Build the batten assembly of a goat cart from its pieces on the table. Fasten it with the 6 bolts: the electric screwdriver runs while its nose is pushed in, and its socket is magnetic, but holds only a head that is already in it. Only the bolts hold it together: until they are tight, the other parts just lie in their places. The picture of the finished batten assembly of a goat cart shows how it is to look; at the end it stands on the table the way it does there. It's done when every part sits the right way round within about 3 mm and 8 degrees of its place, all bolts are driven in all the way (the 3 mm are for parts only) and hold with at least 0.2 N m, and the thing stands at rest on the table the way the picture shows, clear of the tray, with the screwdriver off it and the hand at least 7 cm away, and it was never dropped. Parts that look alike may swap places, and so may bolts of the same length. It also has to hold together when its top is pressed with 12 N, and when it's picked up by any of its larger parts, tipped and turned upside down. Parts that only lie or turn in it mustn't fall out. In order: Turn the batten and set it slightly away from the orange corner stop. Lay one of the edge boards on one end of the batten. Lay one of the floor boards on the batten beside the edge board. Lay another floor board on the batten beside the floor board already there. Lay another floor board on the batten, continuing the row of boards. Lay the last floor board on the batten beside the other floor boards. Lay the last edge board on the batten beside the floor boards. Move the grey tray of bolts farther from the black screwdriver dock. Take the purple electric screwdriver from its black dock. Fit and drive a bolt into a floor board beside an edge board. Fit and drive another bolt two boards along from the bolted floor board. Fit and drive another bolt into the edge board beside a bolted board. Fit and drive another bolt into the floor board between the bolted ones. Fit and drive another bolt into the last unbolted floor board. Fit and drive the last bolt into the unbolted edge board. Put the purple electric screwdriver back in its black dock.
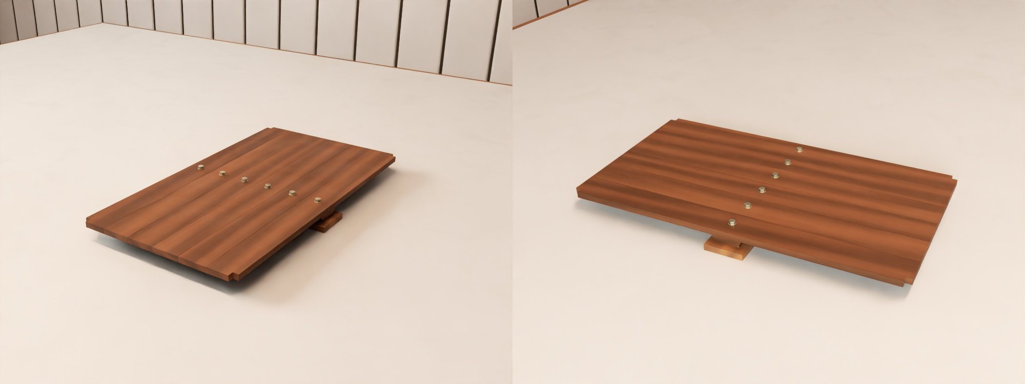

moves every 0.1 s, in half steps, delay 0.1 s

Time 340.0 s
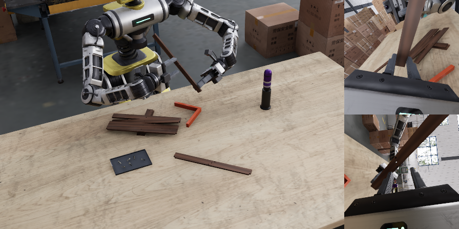C536 R489724637564502576488402513046e399752631 L503752634427513433453562563028e550743742

R528502519490500494500 L430508502497518542500e444570476
R530502521493500496500 L451506501498514532500
R534502526493502498500 L471504500499508521500
R540502541
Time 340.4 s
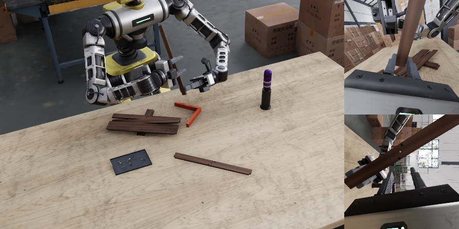C536 R497724642565505576485403519046e404752631 L491753634420492441445550567028e540754738

R537502544
R528502536 L500500500
R518502522
hold
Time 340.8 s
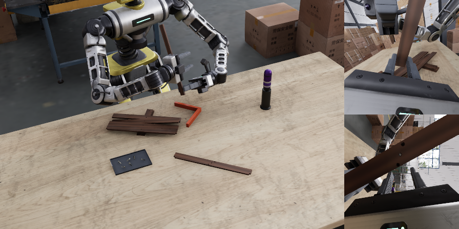C536 R503725649565505576485403519046e408754633 L491753634420491441445550567028e540754738

R502500501
hold
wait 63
R498500499
R488500487 Le493506498
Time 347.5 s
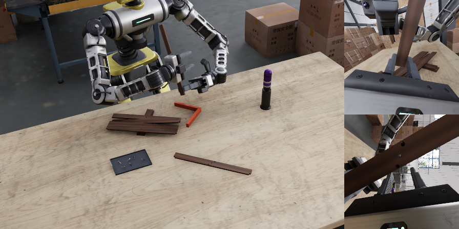C536 R503725650565505576485403519046e408754633 L491753634420492441445550567028e540754738

R476498473 L501500498
R464496458
R456494445500498500500 L500498500
R456496437498496507500 Le494506500
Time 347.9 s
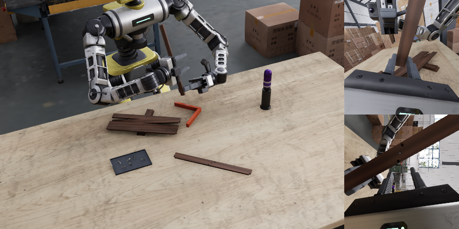C536 R496724641565505576485403519046e403752631 L491753633420492441445550567028e539755738

R465496437495494520500 L500500500502502499500
R488498447490490540500 L503502503510506499500
R512500460485488554500 L506500509520512497500
R519500470484492550500 L509502518533518493500
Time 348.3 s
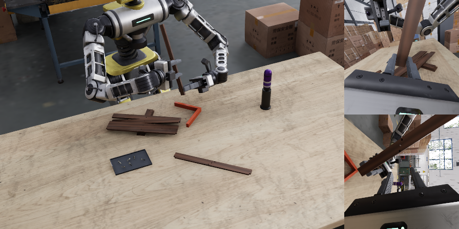C536 R493724629555527579510404526046e408738622 L492753634417497444449545573028e541753737

R515500477486498539500 L513502524543522489500
R514500482486502533500 L513502525548522487500
R514500482486502533500 L515504525550518485500
R512498482485504531500 L517504524551510482500
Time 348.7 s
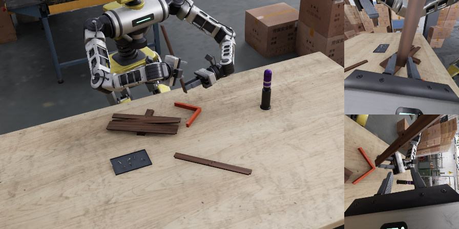C536 R496724624544549575536413535046e416726619 L495754640411523461465520592028e549740733

R512498482483506529500 L516504523551504480500
R511500480482508527500 L516504523548498477500
R512500482482508527500 L518504522547492473500e523436492
R511500480481510528500 L518502522545484474500
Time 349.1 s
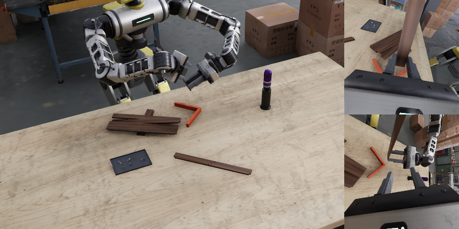C536 R498723620535566566555428543046e422715618 L499755645418551473464491593028e555727731

R513500478480514524500 L520502520542480472500
R513500478480516524500 L520502520538476471500
R511500478480514524500 L521502517536470472500
R511498480479516520500 L521502517532466471500
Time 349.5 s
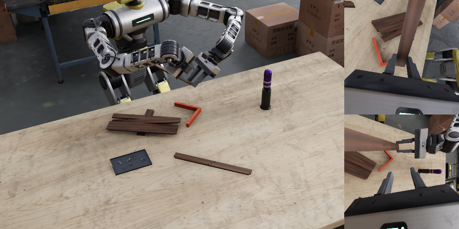C536 R501723615527581552572448545046e428707619 L503755649437574478443475579028e558715730

R511498480478518518500 L521502517528462472500e507448502
R511496480478518518500 L521500515522458473500
R514496482476520519500 L523500515518458473500
R516498475469530523500 L523500515514456474500
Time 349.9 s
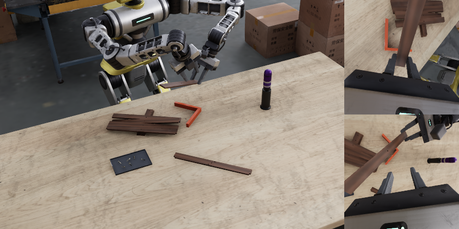C536 R503723611520592533585467541046e432700621 L508756652462589477418479553028e559705731

R517494464459542525500 L522498513510452475500
R519492462454546521500 L522496513508452475500
R519494462453548517500e525464522 L520496513506456478500
R519502462454546514500 L515496510504464482500e495472491
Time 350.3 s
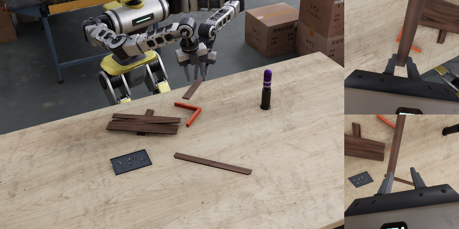C536 R507722603508600496599493515046e439692626 L513755655489596473402494519028e559699730

R517514462460542513500 L510498508503476487500
R511534470473528507500 L503500503502488493500
R503552479486514504500 L501502502
R500546485
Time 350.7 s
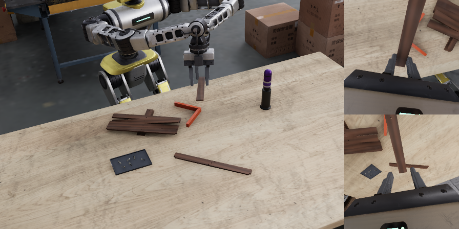C536 R510729596498597475600500494046e443692629 L514755656498597474400500508028e558695729

R499534490 L500498500
R498520494
hold
R500500500
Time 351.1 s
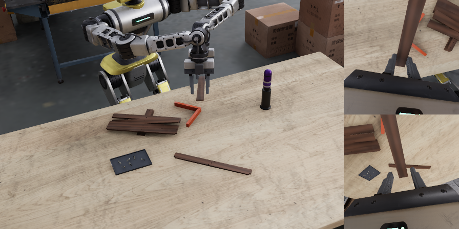C536 R509734595498597474600500493046e443695628 L514755656497597474400499508028e558695729

hold
hold
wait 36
R499506498
R501514496
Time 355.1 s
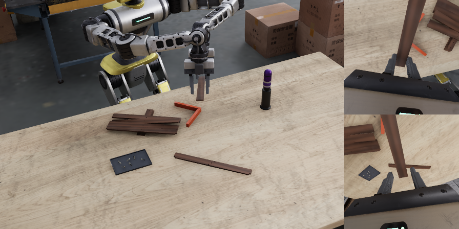C536 R510734595498597474600500494046e443695628 L514755656497597474400499508028e558695729

R501516496500502500500
R501514496
R501510496
R501508498
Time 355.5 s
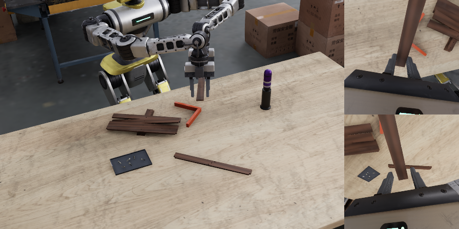C536 R510737594498597474600500493046e443697628 L514755656497597474400499508028e558695729

R500506500
R499506498
R499504498
hold
